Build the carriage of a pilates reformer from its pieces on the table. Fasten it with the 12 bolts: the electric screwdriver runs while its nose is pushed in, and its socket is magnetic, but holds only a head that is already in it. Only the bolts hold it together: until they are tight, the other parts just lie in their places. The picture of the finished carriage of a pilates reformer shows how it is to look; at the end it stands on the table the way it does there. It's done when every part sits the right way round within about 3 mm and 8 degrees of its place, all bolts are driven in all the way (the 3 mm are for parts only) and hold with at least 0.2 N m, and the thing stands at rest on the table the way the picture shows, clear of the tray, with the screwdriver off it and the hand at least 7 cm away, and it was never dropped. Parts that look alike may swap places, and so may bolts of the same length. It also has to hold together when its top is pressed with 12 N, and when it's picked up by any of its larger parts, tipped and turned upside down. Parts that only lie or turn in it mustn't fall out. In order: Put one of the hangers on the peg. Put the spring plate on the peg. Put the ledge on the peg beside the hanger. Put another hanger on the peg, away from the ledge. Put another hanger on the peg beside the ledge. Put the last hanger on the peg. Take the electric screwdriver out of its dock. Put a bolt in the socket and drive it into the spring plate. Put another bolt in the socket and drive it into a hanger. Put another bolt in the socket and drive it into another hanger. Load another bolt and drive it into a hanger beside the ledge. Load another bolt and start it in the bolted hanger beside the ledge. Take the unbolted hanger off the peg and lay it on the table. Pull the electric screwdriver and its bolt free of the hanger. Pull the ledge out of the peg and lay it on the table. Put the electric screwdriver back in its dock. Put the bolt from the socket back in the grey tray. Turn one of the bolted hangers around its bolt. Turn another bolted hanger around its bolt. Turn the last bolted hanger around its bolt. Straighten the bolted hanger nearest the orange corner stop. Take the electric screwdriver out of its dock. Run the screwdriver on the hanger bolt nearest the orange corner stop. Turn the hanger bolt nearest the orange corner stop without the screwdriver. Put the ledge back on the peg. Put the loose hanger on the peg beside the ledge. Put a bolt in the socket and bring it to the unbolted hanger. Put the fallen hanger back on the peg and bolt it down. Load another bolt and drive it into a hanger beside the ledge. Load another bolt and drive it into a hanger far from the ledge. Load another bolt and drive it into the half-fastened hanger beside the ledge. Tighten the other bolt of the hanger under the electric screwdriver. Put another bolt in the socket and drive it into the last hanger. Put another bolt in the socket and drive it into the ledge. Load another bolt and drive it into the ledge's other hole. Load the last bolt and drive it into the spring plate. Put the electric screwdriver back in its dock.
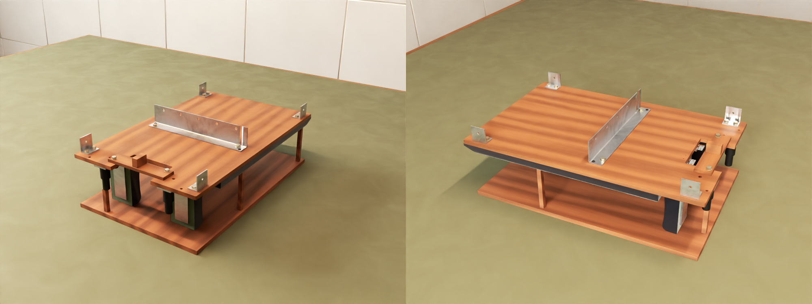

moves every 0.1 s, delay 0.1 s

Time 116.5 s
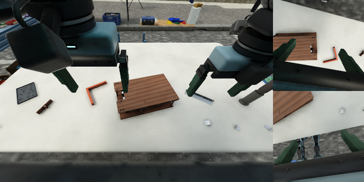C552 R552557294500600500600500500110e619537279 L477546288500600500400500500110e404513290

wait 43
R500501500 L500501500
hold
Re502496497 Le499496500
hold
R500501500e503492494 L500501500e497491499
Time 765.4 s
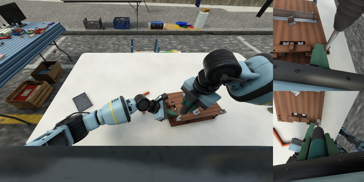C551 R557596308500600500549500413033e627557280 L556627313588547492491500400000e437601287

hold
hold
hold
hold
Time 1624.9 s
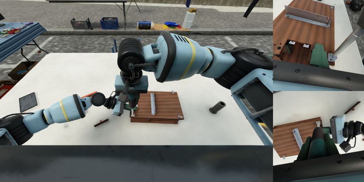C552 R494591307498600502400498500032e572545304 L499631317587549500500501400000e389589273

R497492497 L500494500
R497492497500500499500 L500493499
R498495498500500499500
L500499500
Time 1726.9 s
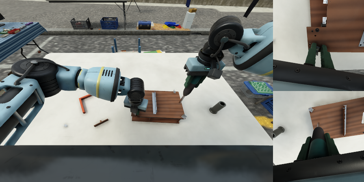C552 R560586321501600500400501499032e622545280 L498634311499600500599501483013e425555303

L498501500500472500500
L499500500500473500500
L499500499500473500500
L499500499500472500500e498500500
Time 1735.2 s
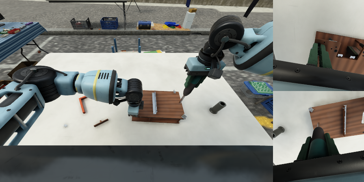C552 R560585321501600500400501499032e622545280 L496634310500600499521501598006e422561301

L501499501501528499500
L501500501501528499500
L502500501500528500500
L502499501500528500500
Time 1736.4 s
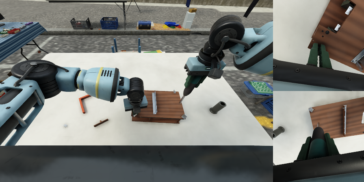C552 R560585321501600500400501499032e622545279 L498634311499600499599501511006e425556302

L502499500500528500500
L502499500500528500500
L502499500500528499500
L502499499500528499500e502495500
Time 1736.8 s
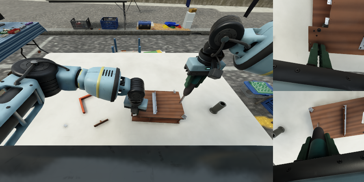C552 R560585321501600500400501499032e622545279 L498634311499600500595501470006e426555303

L502499499500527500500
L502499500500527500500
L501500500500524500500
L501499500500520499500
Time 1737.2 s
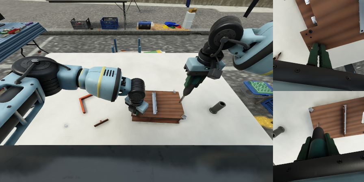C552 R560586321501600500400501499032e622545280 L499634311499600500575501434006e427554303

L501499500500515499500
L501499500500510500500
L501499500501505500500
hold
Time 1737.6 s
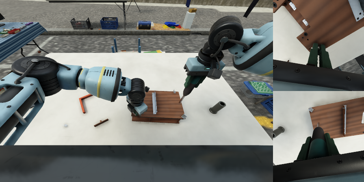C552 R560586321501600500400501499032e622545280 L499634311499600500560501420006e427554303

hold
hold
hold
hold
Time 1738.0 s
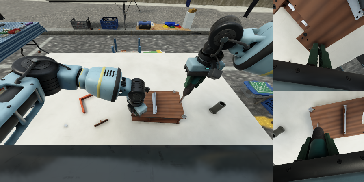C552 R560586321501600500400501499032e622545280 L499634311499600500560501420006e427554303

hold
hold
hold
hold
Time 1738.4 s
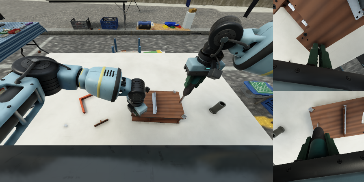C552 R560586321501600500400501499032e622545280 L499634311499600500560501420006e427554303

L500499500500500500514
L500499500500500500507
L500500500
L500500500500497500500
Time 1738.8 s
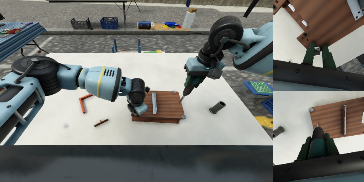C552 R560586321501600500400501499032e622545280 L499634311499600500560501420013e427554303

L500500500500493500500
L499500500500489500500
L499501501500485500500e499499500
L499500501500480500500
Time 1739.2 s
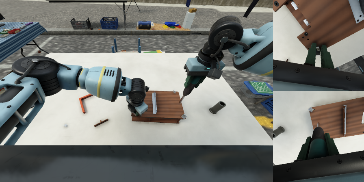C552 R560586321501600500400501499032e622545280 L499634311499600500569501428013e427554303

L499500501500475500500
L499500500500472500500
L498500500500472500500
L498500500500472500500
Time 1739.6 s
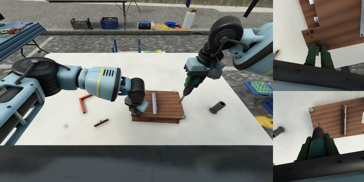C552 R560586321501600500400501499032e622545280 L498634311499600500591501458013e426555303

L499500500500472500500e498500500
L499500500500473500500
L499500500500473500500
L498500499500472500500
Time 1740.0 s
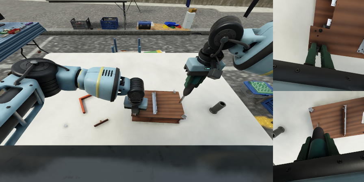C552 R560586321501600500400501499032e622545280 L498634311499600499600501504013e425556303

L498500499500472500500
L499500499500472500500
L499500500500472500500e499500500
L499500500500472500500
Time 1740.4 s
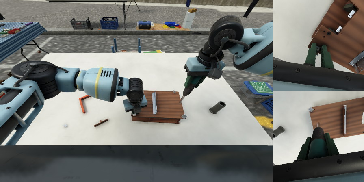C552 R560586321501600500400501499032e622545280 L497634311500600499590501544013e424557302

L499500499500473500500
L499500499500472500500
L499500499500472500500
L499500499500472500500
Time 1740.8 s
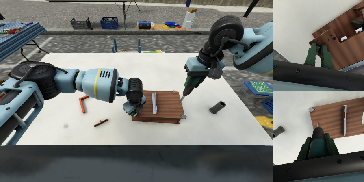C552 R560586321501600500400501499032e622545280 L497634311500600499568501573013e423559302

L499500499500473500500
L499500499500472500500e500500500
L499500498500472500500
L500499498500473500500
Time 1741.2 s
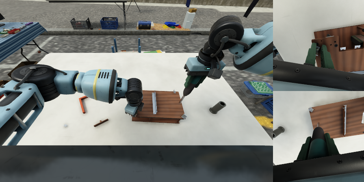C552 R560586321501600500400501499032e622545280 L496634311500600499528501596013e422560301

L500500499500472500500
L500500499500472501500
L500500499500472500500
L501500499500472500500
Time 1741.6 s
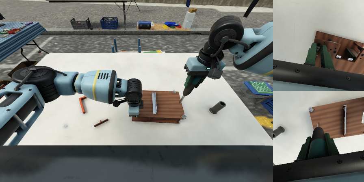C552 R560586321501600500400501499032e622545280 L497634310500600500486500599013e422562301

L500500498500472500500e500502500
L500500498500473500500
L500500499500473500500
L501500499500472500500
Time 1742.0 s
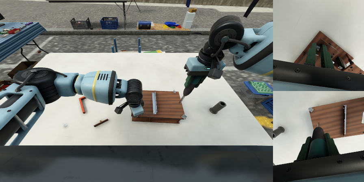C552 R560585321501600500400501499032e622545279 L497634309500600500448500585013e421563301

L501500499500472500500
L501500499500472500500
L501500499500472500500e500503499
L501499499500472500500
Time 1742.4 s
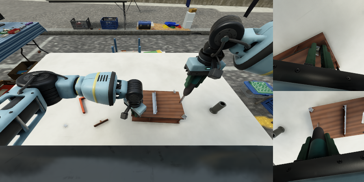C552 R560585321501600500400501499032e622545279 L497634309500600500420500560013e421566300

L501499499500473500500
L501500499500472500500
L501501500500472500500
L502501500500472500500e501504499
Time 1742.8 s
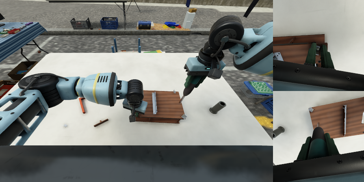C552 R560586321501600500400501499032e622545280 L497634309500600500402500518013e421568299

L501500500500472500500
L501500500500473500500
L501500500500472500500
L502500500500472500500
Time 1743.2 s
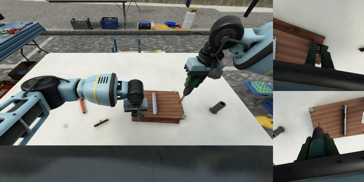C552 R560586321501600500400501499032e622545280 L498634309500600500402500482013e422571299

L501500500500473500500e501503499
L501500500500475500500
L501499501501478500500
L501500500500483500500
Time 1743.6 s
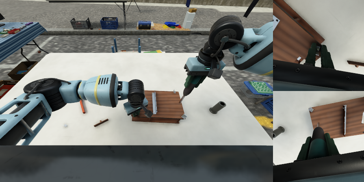C552 R560586321501600500400501499032e622545280 L498634309500600500416500445013e422572298

L501500500500488500500
L500501500500493500500
hold
hold
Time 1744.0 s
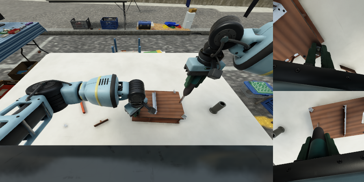C552 R560586321501600500400501499032e622545280 L498634309500600500426500433013e422574298

hold
hold
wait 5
L500499500500500500487
hold
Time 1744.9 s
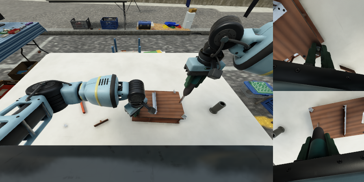C552 R560586321501600500400501499032e622545280 L498634309500600500426500433011e422574298

hold
hold
L500500500500501500500
L500500499500505500500
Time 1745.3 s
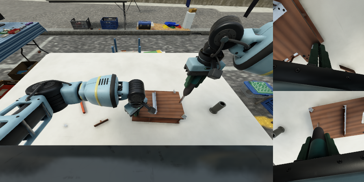C552 R560586321501600500400501499032e622545280 L498634309500600500425500433005e422573298

L500500499500509500500
L500501499500514500500
L500501499500518500500
L500501499500522500500e499493502
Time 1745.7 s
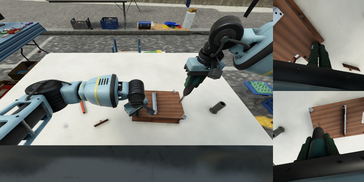C552 R560586321501600500400501499032e622545280 L498634309500600500414500449005e422573298

L499501499500526499500
L499500499500528499500
L499500499500528500500
L499500500500527500500
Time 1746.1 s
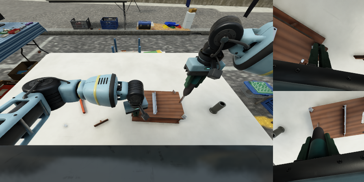C552 R560586321501600500400501499032e622545280 L498634309501600501401501487005e422570299

L499500500500527500500
L498500500500527500500e500492503
L498500500500528501500
L498500500500528501500
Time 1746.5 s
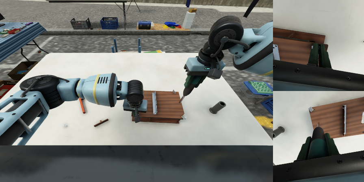C552 R560586321501600500400501499032e622546280 L497634309501600500404501527005e421567300

L498500500500527500500
L498500501499527500500
L498500501500528500500
L499500501500528500500
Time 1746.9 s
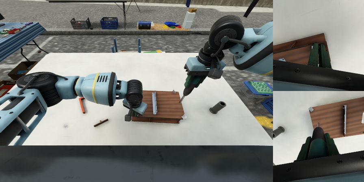C552 R560585321501600500400501499032e622545279 L497634309501600499420501560005e421565300

L499500501500527500500e501493502
L499500501500527500500
L499500501500528500500
L499500501500528500500
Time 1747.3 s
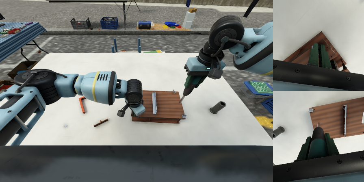C552 R560585321501600500400501499032e622545279 L497634309501600499451501587005e421563301

L500500501501527500500
L500500502501527500500
L500500502500528500500e503493502
L500500501500528500500
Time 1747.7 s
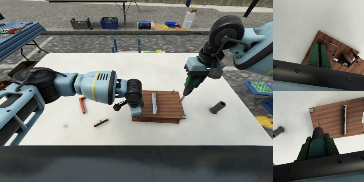C552 R560585321501600500400501499032e622545279 L497634310500600499495501600005e422561301

L500500501500527500500
L500500501500527500500
L500500501500528500500
L500500501500528500500
